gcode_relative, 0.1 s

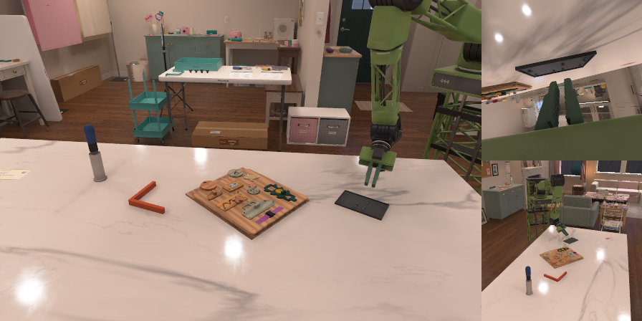R 809 73 47, 74 39 -54, -47 88 -1, 11. Base. Camera 1653 574 593, -49 -74 -45, -83 55 0

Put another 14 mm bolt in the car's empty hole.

G91 G1 X-2.3 Y0.5 Z-2.5 A0.0 B0.2 C-0.5 S11.4
